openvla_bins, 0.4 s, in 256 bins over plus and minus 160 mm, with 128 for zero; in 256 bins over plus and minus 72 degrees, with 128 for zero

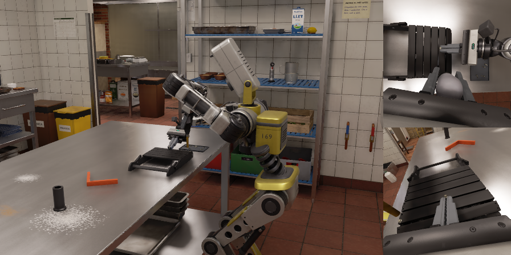R -111 103 2068, -39 64 -66, -90 -10 43, 2. L -31 -15 2001, -33 82 47, 55 -24 80, 34. Base. Camera 653, -1 -97 -24

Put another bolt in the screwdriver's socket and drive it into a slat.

128 128 128 128 128 128 0 84 127 119 142 130 121 57 128 128 128
